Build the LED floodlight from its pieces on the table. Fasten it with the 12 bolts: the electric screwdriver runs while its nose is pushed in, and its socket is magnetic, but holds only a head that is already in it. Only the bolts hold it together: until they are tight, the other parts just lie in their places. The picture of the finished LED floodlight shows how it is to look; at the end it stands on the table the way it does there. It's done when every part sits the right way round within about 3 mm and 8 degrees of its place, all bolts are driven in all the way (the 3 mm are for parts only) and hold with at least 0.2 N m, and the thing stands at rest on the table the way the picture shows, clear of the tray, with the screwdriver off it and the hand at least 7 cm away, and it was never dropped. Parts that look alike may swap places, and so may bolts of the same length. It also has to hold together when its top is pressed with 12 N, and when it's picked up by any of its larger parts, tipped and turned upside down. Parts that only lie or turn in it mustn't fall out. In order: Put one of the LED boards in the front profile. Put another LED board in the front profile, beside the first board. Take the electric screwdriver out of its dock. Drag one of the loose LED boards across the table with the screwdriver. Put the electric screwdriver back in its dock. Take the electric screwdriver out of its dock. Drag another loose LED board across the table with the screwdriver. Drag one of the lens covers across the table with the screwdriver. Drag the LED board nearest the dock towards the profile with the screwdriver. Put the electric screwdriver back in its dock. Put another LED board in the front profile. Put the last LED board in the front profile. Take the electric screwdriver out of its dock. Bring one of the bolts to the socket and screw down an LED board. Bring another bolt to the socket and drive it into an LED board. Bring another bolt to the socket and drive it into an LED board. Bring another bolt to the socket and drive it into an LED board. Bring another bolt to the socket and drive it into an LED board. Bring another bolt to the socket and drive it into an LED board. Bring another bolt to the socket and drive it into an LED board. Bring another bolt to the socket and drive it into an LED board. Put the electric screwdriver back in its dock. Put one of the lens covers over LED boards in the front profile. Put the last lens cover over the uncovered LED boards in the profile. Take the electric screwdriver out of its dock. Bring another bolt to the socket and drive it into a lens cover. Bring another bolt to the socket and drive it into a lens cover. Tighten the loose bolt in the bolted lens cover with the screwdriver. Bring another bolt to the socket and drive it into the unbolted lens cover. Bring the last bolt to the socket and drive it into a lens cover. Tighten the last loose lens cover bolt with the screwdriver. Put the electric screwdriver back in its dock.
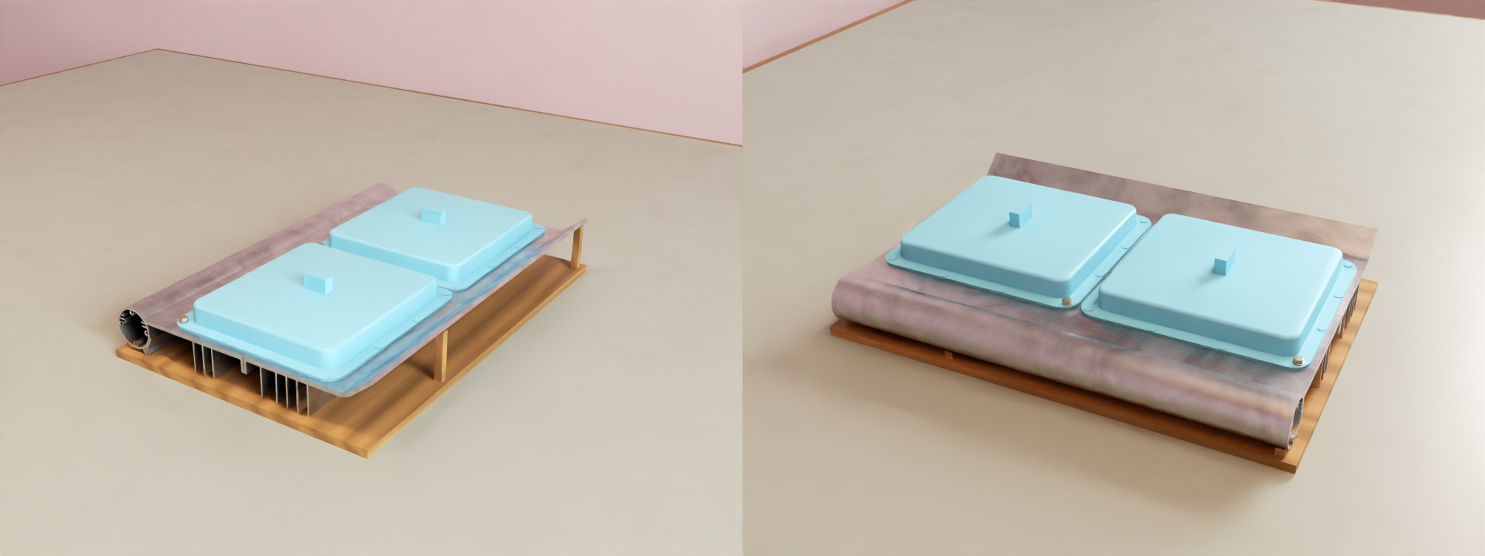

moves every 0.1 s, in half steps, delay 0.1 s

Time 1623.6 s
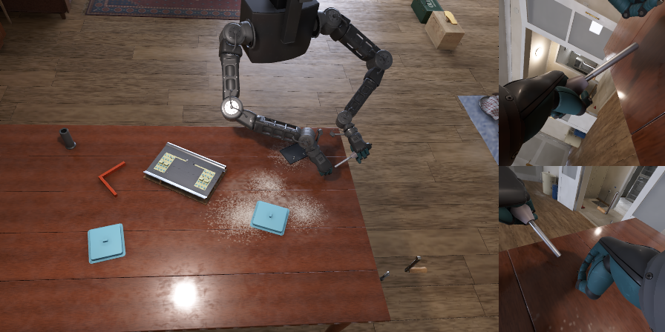C553 R620849505521596517559501419000t518538606i519551608m507544566r490542559e507792541 L669843518556573461496550587000t536437603i520465570m506467570r491469565e688779627

R512526501499528498500 L500472500e509482500
R504532500498514501500 L501452497
R501526497498506501500 L501438497
R500516500t500502499i500498499 L508444502
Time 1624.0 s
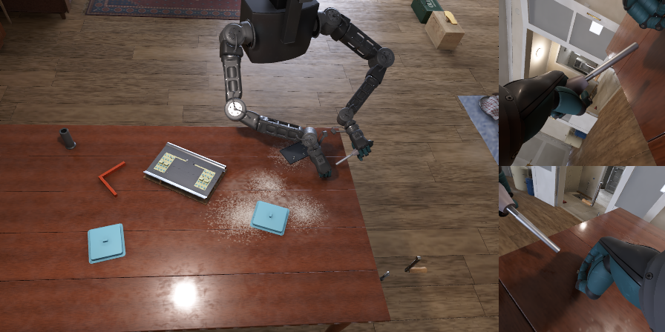C553 R622855504525596512542500409000t518538606i519551608m507544566r490542559e512797545 L669834518556573461496550587000t536437603i520465570m506467570r491469565e690775628

Rt500501500i500499500 L522466511
Rt500498500i500502500 L520498512r500488487
Rt500495500i499504500 L501538502e493510492
R497502499499500503500t500493501i499509500m500500502r500500501 L478562489
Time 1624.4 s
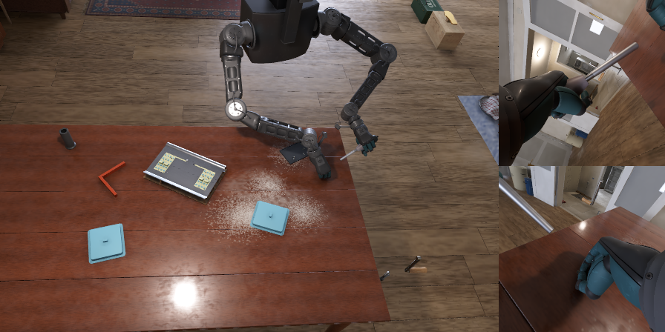C553 R622856505525596512543500409000t518536606i519553608m507544566r490542559e512798545 L672834519556573461496549587000t536437603i520465570m506466570r491469565e692774630

R494500497497500506500t500497500r500499504 L462562484m500487489r499488487
R491500496494500515500m500500502r500499505e509486491 L463548486
R490500499489500522500t500501500m500500502r500499505 L472532490
R491500496487500527500m499499505 L481522490
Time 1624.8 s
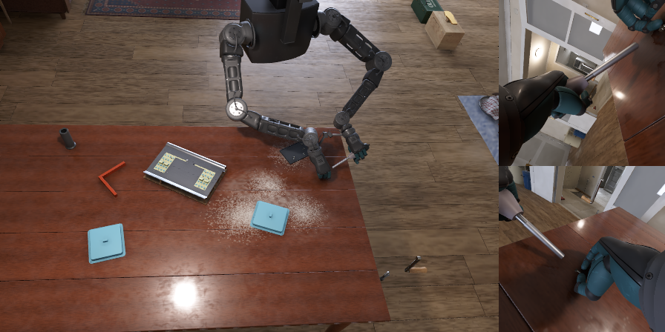C553 R620856504517598509542501409004t518533606i518560608m507544569r490541563e513796545 L666844517556573461496550587000t536437603i520465570m506467570r491469565e687780624

R493500499487500527500 L486518491
R493498499489500522500t500504500i500495500m500500504r500500501 L489514492
L491510496
R499502498i501495500 L495506498
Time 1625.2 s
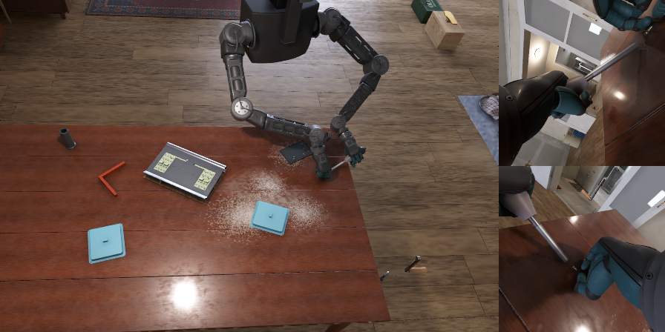C553 R618855503500600500542500409000t518537606i518557608m506544574r490540566e518794544 L663848515556573461496550587000t536437603i520465570m506467570r491469565e684784621

Rt500502500i501495500
R500504500i501495500
R501506502t500502500i500497500 Lr498488487
Rt500504500
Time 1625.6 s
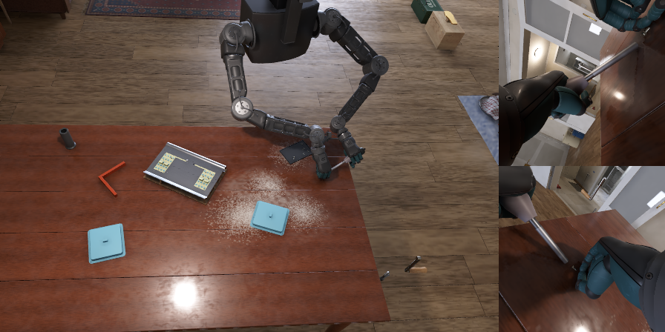C553 R618856503501600500542500409000t518538606i520552608m507544574r490540566e518794544 L662849515556573461496550587000t536437603i520465570m506467570r491469565e684784621

Rt500504500 Lm499486490
Rt500500499
Rt500502498i500497499m500500499r500500499
Ri501496498m500500497r500500497 Lr499488487
hold
Rm500500497r500500497
R499502503m500500497r500500497 L504498503
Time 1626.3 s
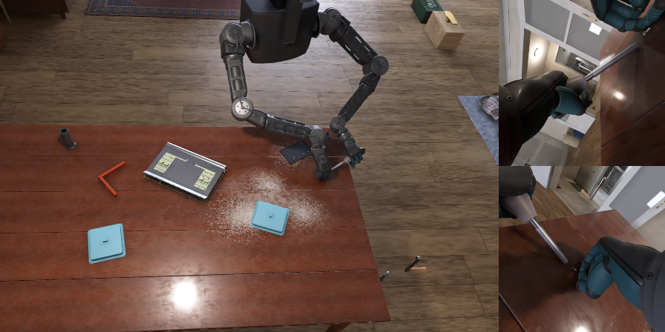C553 R618856503501600500542500409000t517540606i520551607m507544571r490540563e518794544 L662849515556573461496550587000t536437603i520465570m505466570r491469565e684784621

R496494500m500500497r500500497 L515488508
R492486498m500500497r500501498 L527476513
Rm500500497r500501498 L534470513m500487489e523472522
R499494498 L532472512
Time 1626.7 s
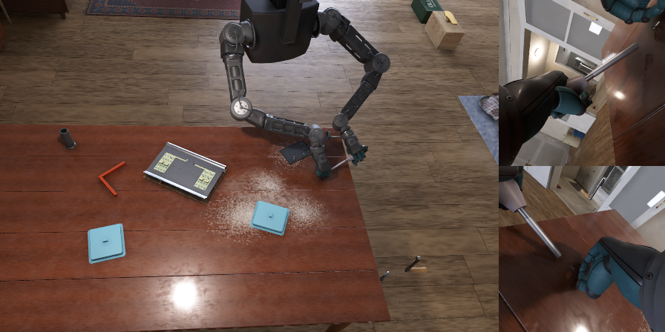C553 R617854503501600500542500409000t517540606i520551607m507544568r490541560e517793543 L666846517556573461496549587000t536437603i520465570m505467570r491469565e686782624

L520484507
hold
Lm500486490
hold
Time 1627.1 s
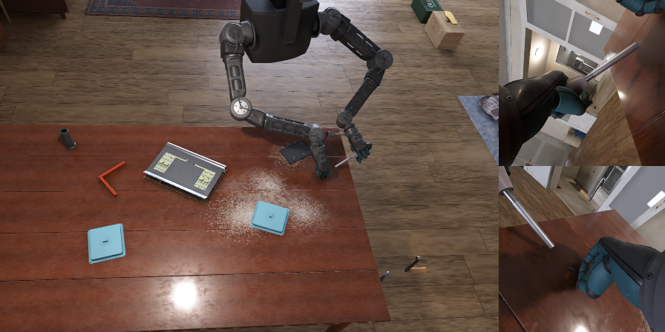C553 R617854503500600500542500409000t517540606i520551607m507544566r490541559e517793543 L670843518556573461496549587000t536437603i520465570m505467570r491469565e688779626

hold
L500498500
hold
Lr500488487
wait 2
Lr499488487
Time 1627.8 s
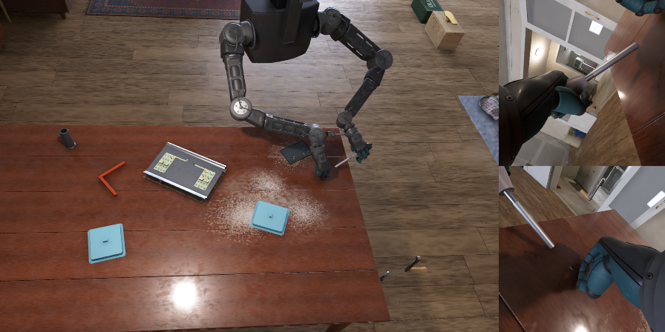C553 R617854503501600500542500409000t517540606i520551607m507544566r490541559e517793543 L670843518556573461496549587000t536437603i520465570m505466570r491469565e688779626

hold
hold
hold
hold
hold
hold
hold
hold
hold
hold
hold
Lr498488487
hold
hold
hold
hold
Lr499488487
hold
hold
hold
hold
hold
Li502491487
hold
hold
hold
hold
hold
hold
Lm500487489
hold
Li501491486
Lr500488487
hold
hold
Lr499488487
hold
hold
hold
hold
hold
hold
hold
hold
Lr498488487
hold
hold
hold
Lr499488487
hold
hold
Lm500486490
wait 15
Lr500488487
hold
hold
Lr499488487
hold
hold
hold
hold
hold
hold
hold
hold
hold
Lr498488487
Lm499487489
hold
hold
hold
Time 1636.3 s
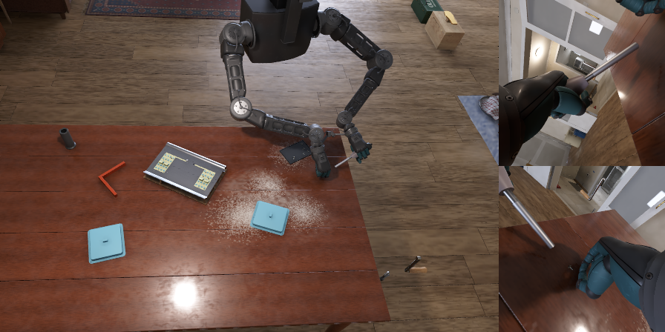C553 R617854503501600500542500409000t517540606i520551607m507544566r490541559e517793543 L670843518556573461496549587000t536437603i520465570m505467570r491469565e688779626

Lr499488487
hold
hold
hold
Lm500486490
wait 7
Lr500488487
Lm500487489
hold
Lr499488487
R502502499 L497500499
R505510502 L486506496
R509516504 L476510493
R506512503 L470514491500500500500
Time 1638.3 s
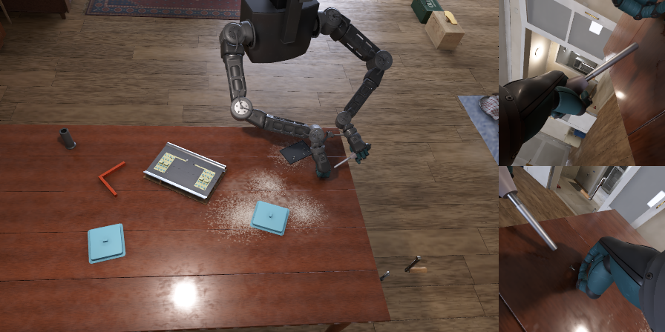C553 R618856503500600500542500409000t517540606i520550607m507544566r490541559e518794544 L667845517556573461496549587000t536437603i520465570m505467570r491469565e687780625

Ri500498499 L473514492
L478512494
L486510496
L492508498m500486490
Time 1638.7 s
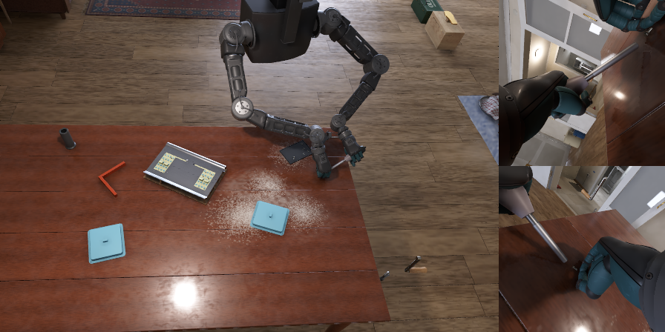C553 R618856503501600500542500409000t517539606i520550607m507544566r490541559e518794544 L662848516557573461497550587000t536437603i520465570m505467570r491469565e684783622

Rt501503499 L496506497
hold
L500500500
hold
Li502491486r498488487
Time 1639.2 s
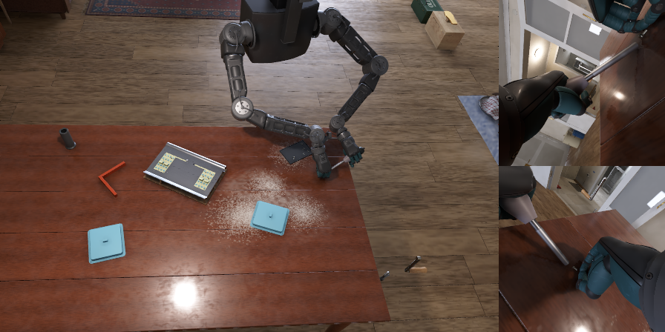C553 R618856503501600500542500409000t517539606i519550607m507544566r490541559e518794544 L662848515556573461496550587000t536437603i520465570m506466570r491469565e684784621

hold
hold
hold
hold
Lr499488487
hold
hold
hold
hold
hold
hold
hold
hold
hold
hold
Li501491486
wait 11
Lm500487489
hold
hold
hold
hold
Rt501504498i501497499 Lr500488487
R500502500t502510494i502492495m500500501r500500501 L496498505500496500500
R501500502t503517489i503486490 L490498507500492500500
R504498503t503521486i504482486m500500499r500501499 L488498504500492500500r499488487
Rm500501497r500501498 L491498500
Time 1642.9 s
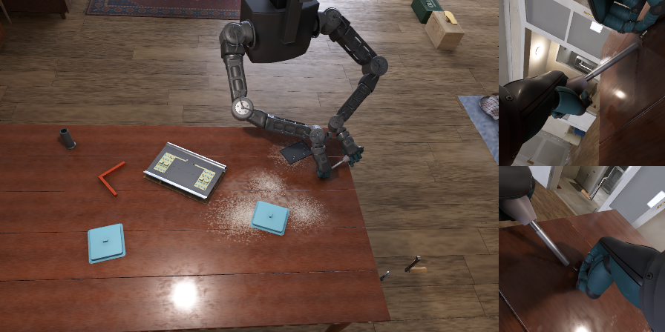C553 R618856503501600500542500409000t518540605i520550607m507544567r490541559e518794544 L661848516557573462494550586000t536437603i520465570m506467570r492469565e683785621

R504500500r500501497 L495500498
R505500502t504521485m500501498 L496500497
R503502501 L496500497m499486490
R500504500 L495500498i501491487e501494493
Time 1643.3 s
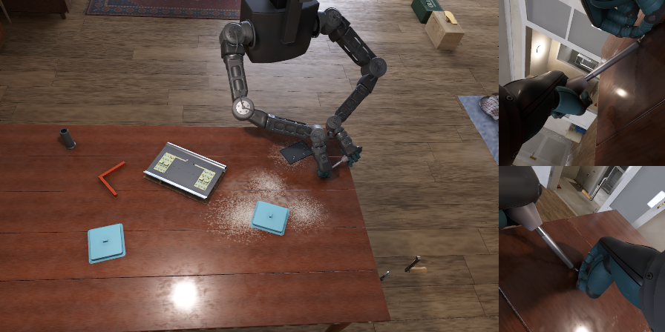C553 R619856504501600500542500409000t517541606i519550607m507545564r490543557e519794544 L660848516558573463492550586000t536437603i520465570m506467570r491469565e682785620

hold
L497500499
Rm500500499
Lr498488487
hold
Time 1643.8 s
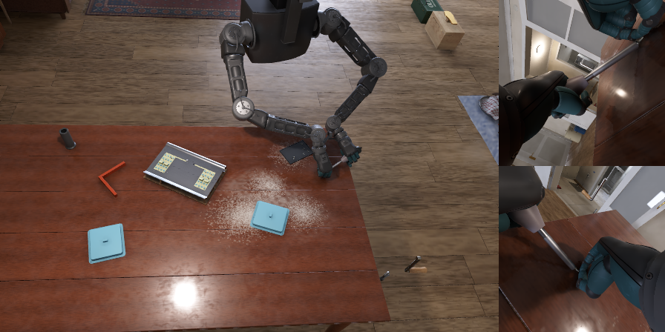C553 R619856504501600500542500409000t517541606i519550607m507545562r490543556e519794544 L659849516558573463492550586000t536437603i520465570m506467570r491469565e682785619

hold
hold
Lm500487489r499488487
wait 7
Lm500486490
hold
Li502491486
hold
hold
hold
hold
hold
Lr500488487
hold
hold
hold
Lr499488487
Lm500487489
hold
L499500498
Li501491486
L497500499
L497500499r498488487
L495500498
hold
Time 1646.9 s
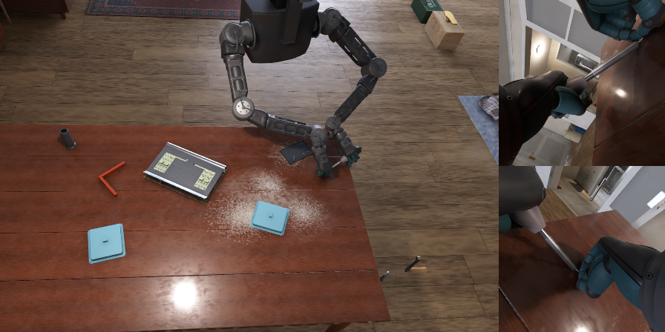C553 R619856504501600500542500409000t517541606i519550607m507545562r490543556e519794544 L658849516558573463492550586000t536437603i520465570m506467570r491469565e681785619

L497500499
L497500499
L496498497
L496496497
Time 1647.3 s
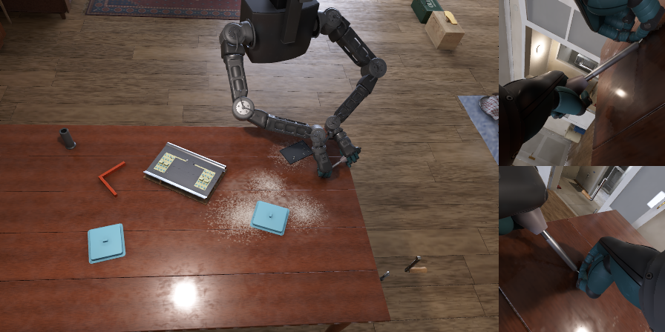C553 R619856504501600500542500409000t517541606i519550607m507545562r490543556e519794544 L658849515558573463492550586000t536437603i520465570m506467570r491469565e681785619

L495496498
L495494498
hold
Lr499488487
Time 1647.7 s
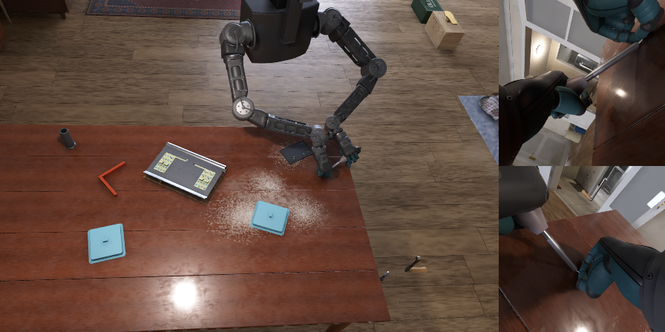C553 R619856504501600500542500409000t517541606i519550607m507545562r490543556e519794544 L658848515558573463492550586000t536437603i520465570m506467570r491469565e681785618

hold
Lm500486490
hold
hold
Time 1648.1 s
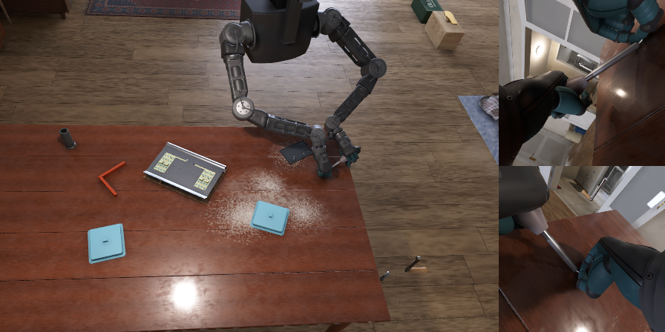C553 R619856504501600500542500409000t517541606i519550607m507545562r490543556e519794544 L658848515558573463493550586000t536437603i520465570m506467570r491469565e681785618

hold
hold
hold
Lr500488486
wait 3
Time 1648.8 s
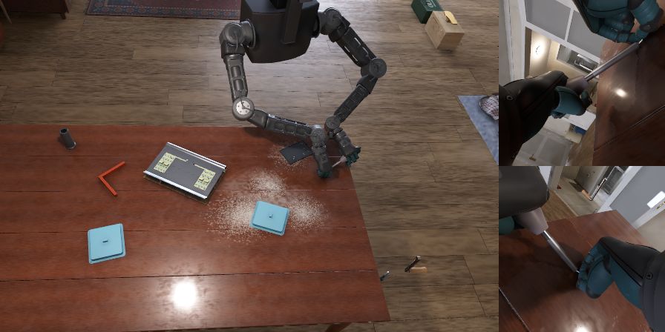C553 R619856503501600500542500409000t517541606i519550607m507545562r490543556e519794544 L658848515558573463493550586000t536437603i520465570m506467570r491469565e681785618

hold
hold
hold
Lr499488487
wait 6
Li502491487
Lr498488487
hold
hold
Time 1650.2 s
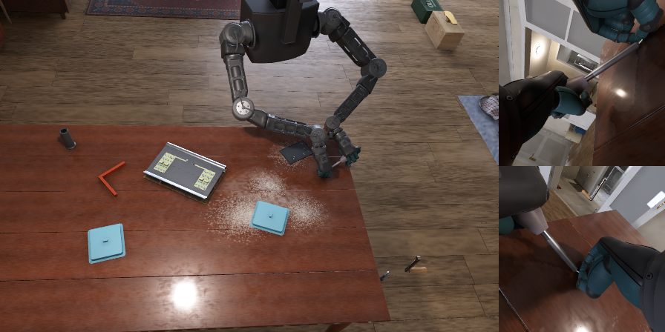C553 R619856503501600500542500409000t517541606i519550607m507545562r490543556e519794544 L657848515558573463493550586000t536437603i520465571m506466570r491469565e681785618

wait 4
Lr499488487
hold
hold
Li501491486m499487489
hold
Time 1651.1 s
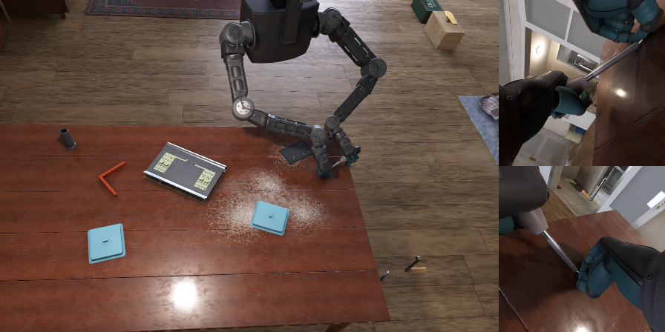C553 R619856503501600500542500409000t517541606i519550607m507545562r490543556e519794544 L657848515558573463493550586000t536437603i520465571m506466570r491469565e681785618

hold
hold
hold
hold
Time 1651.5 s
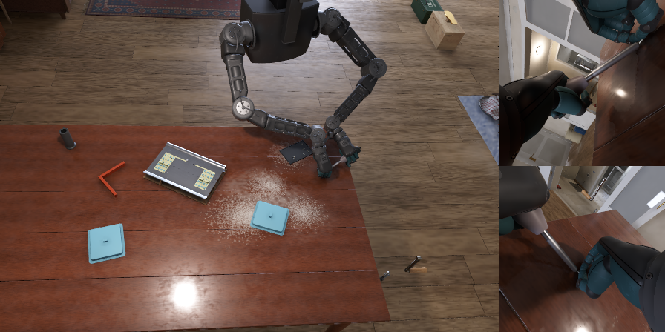C553 R619856503501600500542500409000t517541606i519550607m507545562r490543556e519794544 L657848515558573463493550586000t536437603i520465570m505467570r491469565e681785618

hold
Lm500486490r500488487
hold
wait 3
Lm500487489
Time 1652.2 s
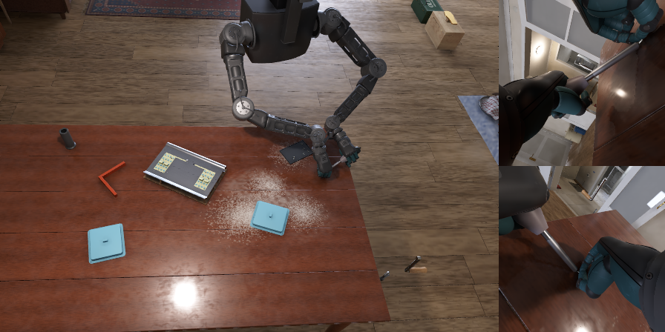C553 R619856503501600500542500409000t517541606i519550607m507545562r490543556e519794544 L657848515558573463493550586000t536437603i520465570m505467570r491469565e681785618

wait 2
Lr499488487
hold
L499498498
L500502500i502491487
L501502502
L502502504
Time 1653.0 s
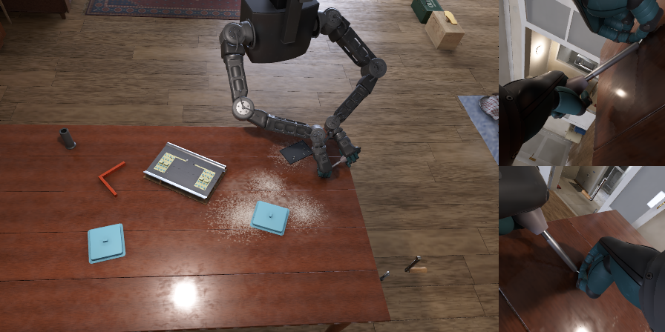C553 R619856503501600500542500409000t517541606i519550607m507545562r490543556e519794544 L658849515558573463493550586000t536437603i520465570m505467570r491469565e681785619

L502502504i501491487m500486490
L501502502
L500502500r498488486
L497502499
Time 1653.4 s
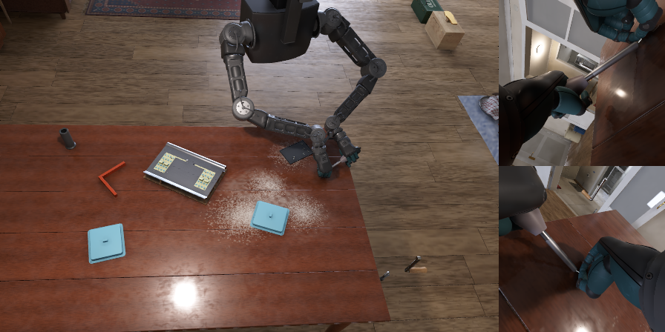C553 R619856503501600500542500409000t517541606i519550607m507545562r490543556e519794544 L658849516558573463492550586000t536437603i520465571m506466571r491469565e681786619

L497500499
L497496499
L496494497
L496494497
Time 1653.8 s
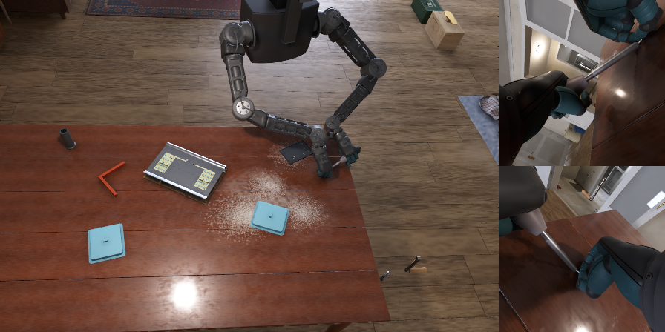C553 R619856503501600500542500409000t517541606i519550607m507545562r490543556e519794544 L657849516557573463492550586000t536437603i520465571m506466570r491469565e681786619

hold
hold
Lr499488487
hold
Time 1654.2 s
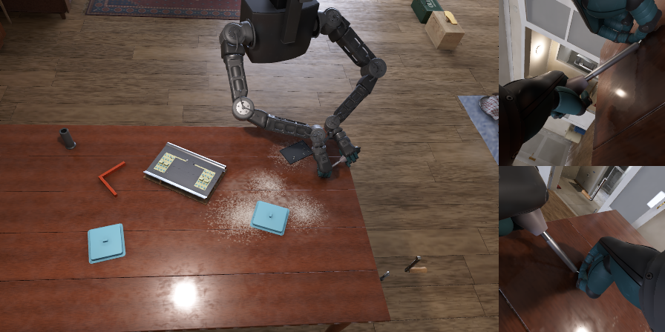C553 R619856503501600500542500409000t517541606i519550607m507545562r490543556e519794544 L657848515558573463492550586000t536437603i520465571m506466570r491469565e681785619

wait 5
Lr500488486
hold
hold
Lm500487489
hold
hold
Li502491486
hold
Lr499488487
hold
hold
hold
Li501491486r498488487
hold
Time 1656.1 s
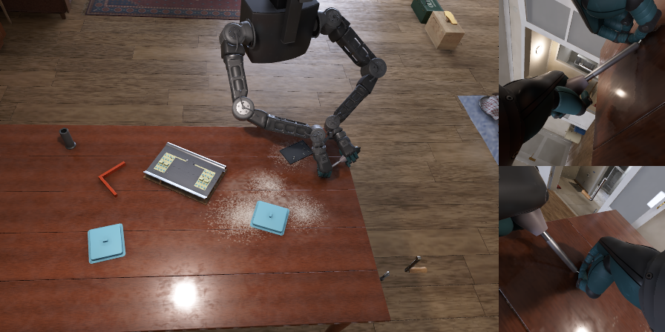C553 R619856503501600500542500409000t517541606i519550607m507545562r490543556e519794544 L657848515558573463493550586000t536437603i520465570m506467570r491469565e681785619

hold
hold
hold
Lm500486490
Lr499488487
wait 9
Li502491487r500488487
hold
hold
hold
hold
hold
Li501491487
Lr499488487
hold
hold
hold
hold
hold
Lr498488487
hold
hold
Lm499487489
L500498496
